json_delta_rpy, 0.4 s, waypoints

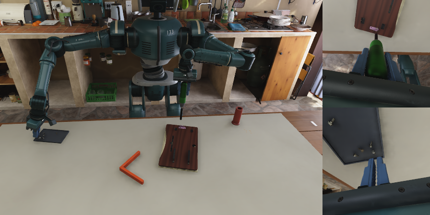R 354 -649 792, -5 -33 -94, 99 -15 1, 5. L 323 113 996, 0 0 -100, -21 -98 0, 33. Base. Camera 1277 -111 1543, -83 10 -55, 10 99 2

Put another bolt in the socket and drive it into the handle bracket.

{"right": {"position": {"x": 0.1, "y": 0.3, "z": -2.1}, "rotation": {"roll": -1.0, "pitch": 0.3, "yaw": 0.3}, "grip": 0.07}, "left": {"position": {"x": -0.1, "y": 0.0, "z": 1.0}, "grip": 0.00}, "base": {"forward": 0.0, "left": 0.1, "turn_left": 0.0}}
